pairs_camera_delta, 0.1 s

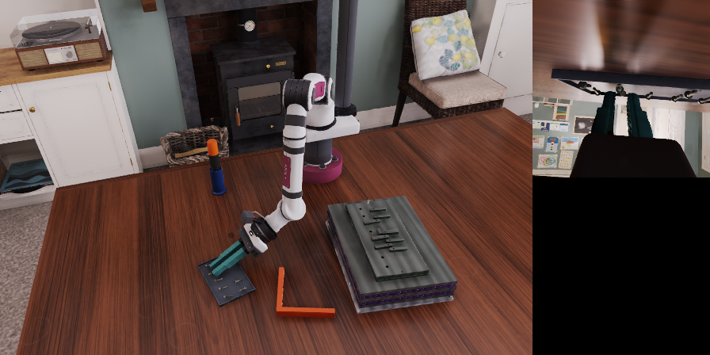R -127 230 1098, -78 62 6, 37 54 -76, 12. Camera 1604, -5 -81 -59

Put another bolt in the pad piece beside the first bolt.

position x=+1 y=+2 z=+1 rotation rx=+0.0 ry=+0.0 rz=-0.1
